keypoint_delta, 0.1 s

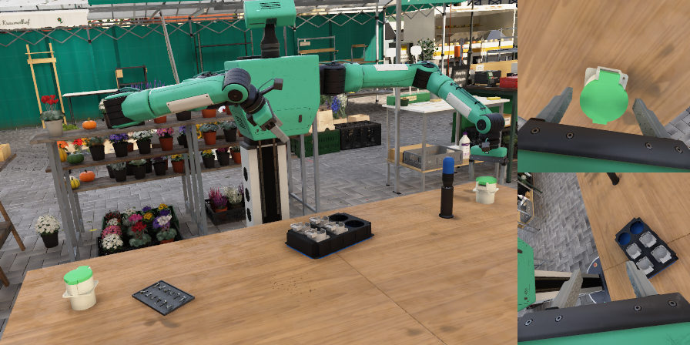R 49 227 1272, 55 71 45, 16 44 -89, 68. L 808 514 1542, 0 100 0, -72 0 69, 93. Base. Camera 600, -2 27 96, 100 7 0

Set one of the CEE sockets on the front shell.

R500500500500500500500500500 L500507500500500500499500500
